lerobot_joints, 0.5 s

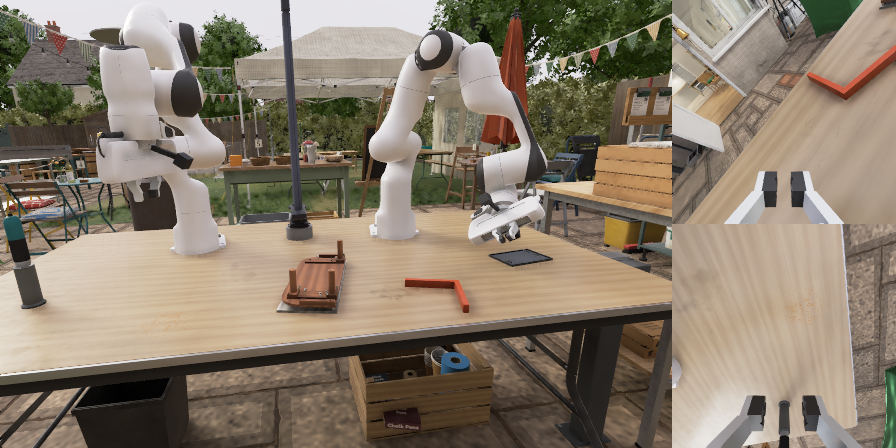R joints 26 -11 -22 140 -5 50 -66, 520 -329 271, 0 0 -100, 96 -28 0, 30. L joints -43 17 4 148 107 62 -21, 486 526 103, 82 -43 -38, -57 -61 -55, 11. Camera 1301 -38 380, -96 13 -25, 14 99 -3
{"right_j1.pos": 25.9, "right_j2.pos": -11.0, "right_j3.pos": -21.9, "right_j4.pos": 139.9, "right_j5.pos": -5.0, "right_j6.pos": 50.5, "right_j7.pos": -66.2, "right_grip.pos": 38, "left_j1.pos": -42.5, "left_j2.pos": 17.5, "left_j3.pos": 3.9, "left_j4.pos": 147.7, "left_j5.pos": 106.8, "left_j6.pos": 61.7, "left_j7.pos": -21.1, "left_grip.pos": 14}

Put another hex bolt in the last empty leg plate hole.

{"right_j1.pos": 25.9, "right_j2.pos": -11.0, "right_j3.pos": -21.9, "right_j4.pos": 139.9, "right_j5.pos": -5.0, "right_j6.pos": 50.5, "right_j7.pos": -66.2, "right_grip.pos": 38, "left_j1.pos": -43.4, "left_j2.pos": 13.3, "left_j3.pos": 3.3, "left_j4.pos": 153.1, "left_j5.pos": 120.8, "left_j6.pos": 50.2, "left_j7.pos": 3.3, "left_grip.pos": 14}
